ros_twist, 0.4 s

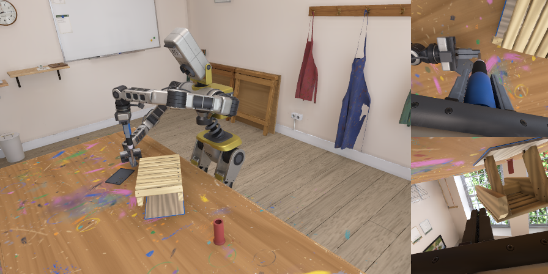R 467 -69 107, 33 94 -6, -95 33 0, 2. L 469 -59 288, 0 0 -100, 53 85 0, 36. Base. Camera 992 1244 868, -55 -72 -42, -77 63 -6

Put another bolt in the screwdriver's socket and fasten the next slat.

right_twist: {linear: {x: 0.000, y: 0.000, z: 0.001}, angular: {x: 0.00, y: 0.00, z: 0.00}}
right_gripper: {position: 0.005}
left_twist: {linear: {x: 0.003, y: 0.000, z: -0.024}, angular: {x: 0.00, y: 0.00, z: 0.00}}
left_gripper: {position: 0.026}
cmd_vel: {linear: {x: 0.000, y: 0.000}, angular: {z: 0.000}}
